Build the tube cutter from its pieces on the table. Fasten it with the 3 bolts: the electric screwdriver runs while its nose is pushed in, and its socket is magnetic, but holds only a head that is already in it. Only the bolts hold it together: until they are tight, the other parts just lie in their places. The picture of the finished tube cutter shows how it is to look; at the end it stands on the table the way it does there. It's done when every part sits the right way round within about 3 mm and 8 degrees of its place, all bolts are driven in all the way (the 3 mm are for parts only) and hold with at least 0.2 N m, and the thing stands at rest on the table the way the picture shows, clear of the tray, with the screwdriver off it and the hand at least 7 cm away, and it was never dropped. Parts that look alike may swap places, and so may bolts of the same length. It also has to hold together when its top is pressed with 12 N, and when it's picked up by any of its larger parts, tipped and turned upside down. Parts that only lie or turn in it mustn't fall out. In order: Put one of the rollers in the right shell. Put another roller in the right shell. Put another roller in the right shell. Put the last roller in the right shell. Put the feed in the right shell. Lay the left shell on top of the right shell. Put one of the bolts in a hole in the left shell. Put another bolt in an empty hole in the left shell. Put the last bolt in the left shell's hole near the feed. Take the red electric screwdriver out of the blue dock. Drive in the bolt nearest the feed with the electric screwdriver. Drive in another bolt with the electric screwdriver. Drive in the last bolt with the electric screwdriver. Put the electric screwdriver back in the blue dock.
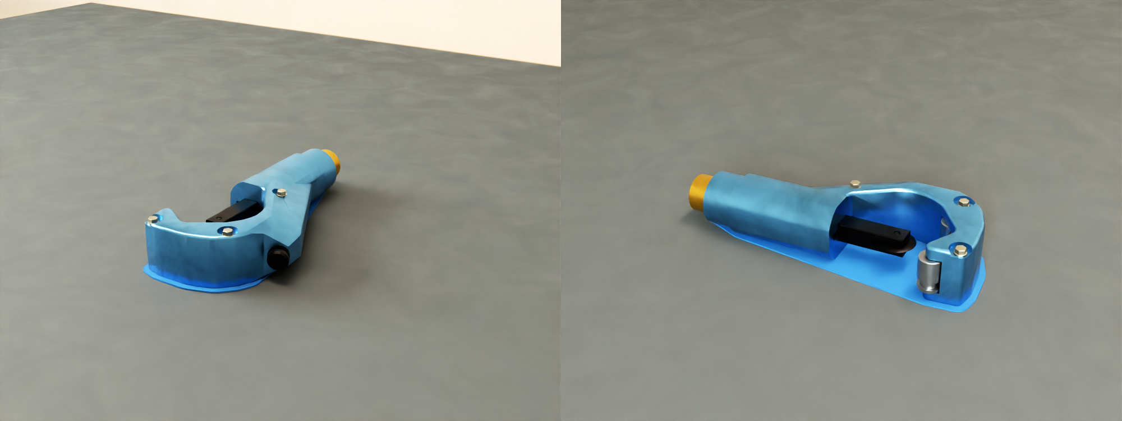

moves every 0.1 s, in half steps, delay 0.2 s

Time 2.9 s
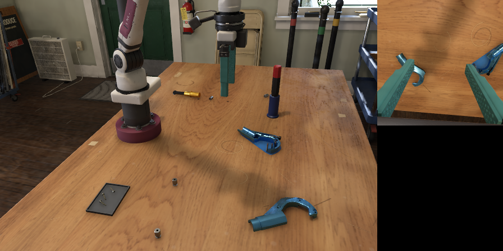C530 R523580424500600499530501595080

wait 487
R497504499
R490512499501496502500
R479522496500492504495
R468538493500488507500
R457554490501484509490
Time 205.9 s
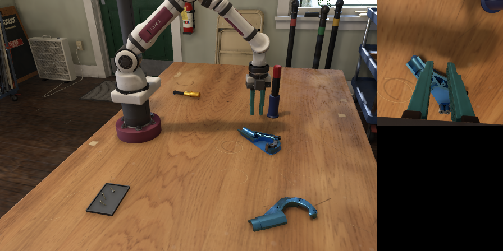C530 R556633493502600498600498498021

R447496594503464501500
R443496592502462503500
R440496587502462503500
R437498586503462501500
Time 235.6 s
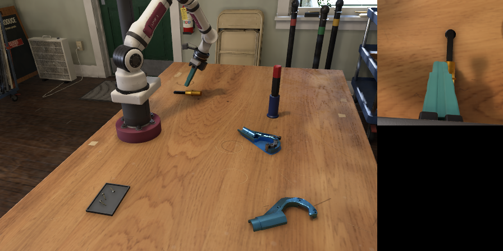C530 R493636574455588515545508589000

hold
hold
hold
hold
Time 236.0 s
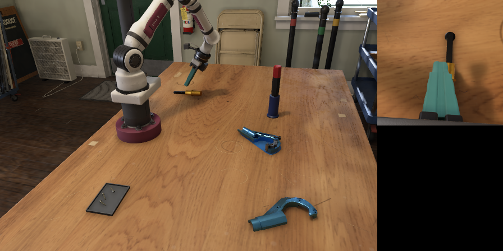C530 R493636574454587515545508589000

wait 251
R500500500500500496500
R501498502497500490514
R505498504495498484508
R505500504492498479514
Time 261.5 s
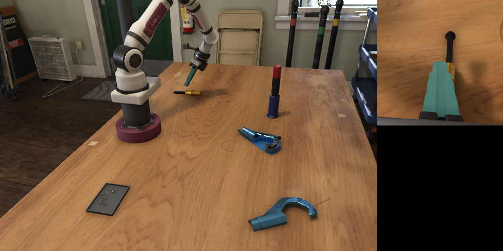C530 R493636574456589515545508589000

R504504502492498475500
R505506504490496471516
R505506504489496469500
R506508506491496468507
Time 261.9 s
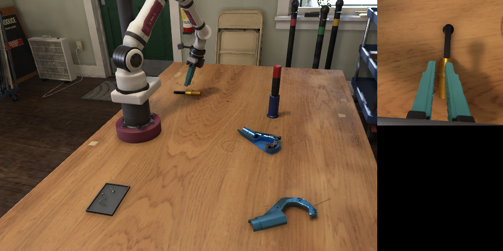C530 R494636575471595509544505589021

R506514506492498470500
R506516506492498470500
R505514504492498475500
R505512504494498478500
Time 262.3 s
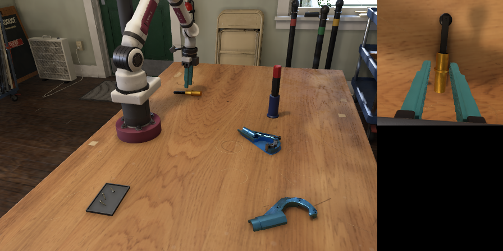C530 R496638576494600502543501590030

R502510503495498484500
R501506502497498490505
hold
R500502500
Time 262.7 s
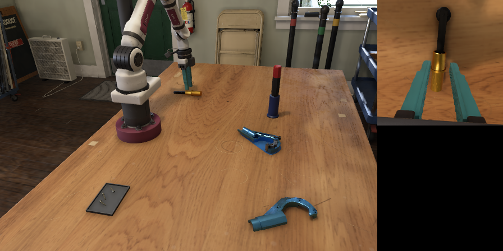C530 R496641578509600497541499591030

R500500500500500500497
R500500500
hold
hold
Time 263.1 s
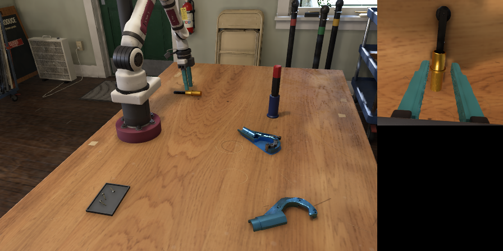C530 R496641578510599497541499591032

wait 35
R500502500
R501506497
R500512496
R500518496500502500500
R501520497
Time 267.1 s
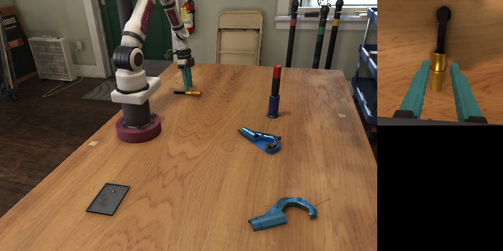C530 R496642577510599497541499591032

R502520499
R500516500
R500512500
hold
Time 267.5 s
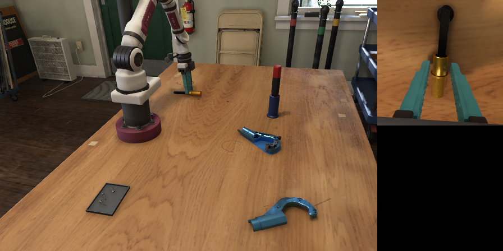C530 R496646577509599497542499591032

hold
R500500500501500502469
hold
hold
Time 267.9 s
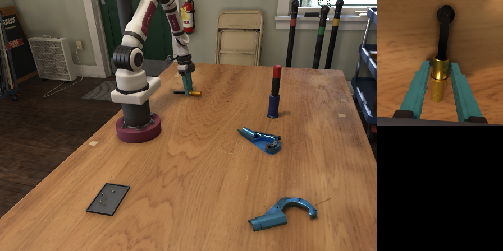C530 R496648577510599497542499591032

hold
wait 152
R500498500
R500496500
R500492500
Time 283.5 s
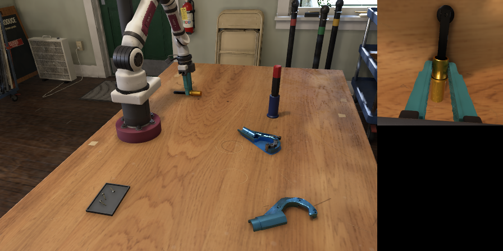C530 R496648577509600497542499591024

R500488500
R500486500
R500486500
hold
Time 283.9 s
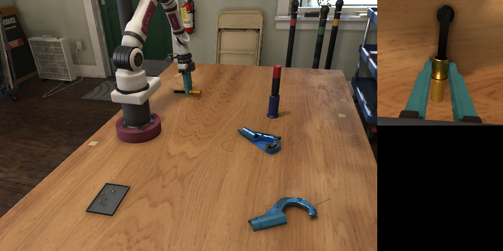C530 R496646577509600497542499591024

R500496500
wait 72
R502498499500498500500
R507494496500494500500
R515490491500488500500
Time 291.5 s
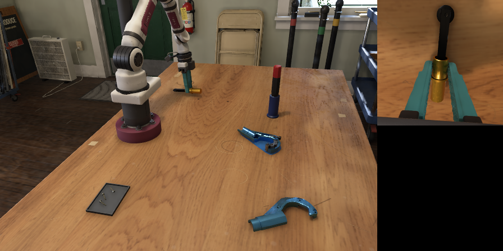C530 R496645577509600497542499591024

R523486484499482498500
R532482479499474498500
R539480472498468501500
R543480467497466502500
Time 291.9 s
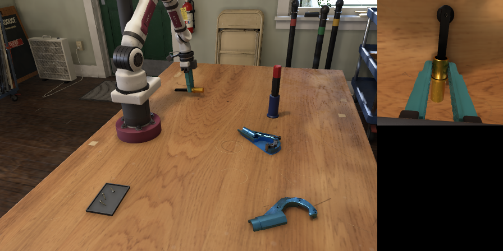C530 R500643575509600498534499594024

R543480467498464501500
R542482466497462499500
R541484464497464499500
R540486462498464501500
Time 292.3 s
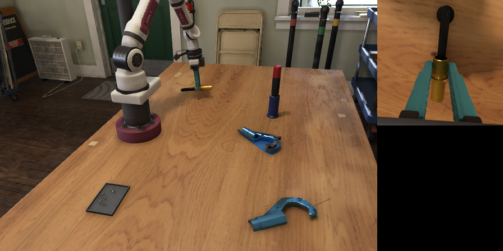C530 R509639568508600499508500600024

R541486459498464501500
R541486459497464499500
R538488459497464499500
R537492457497462499500
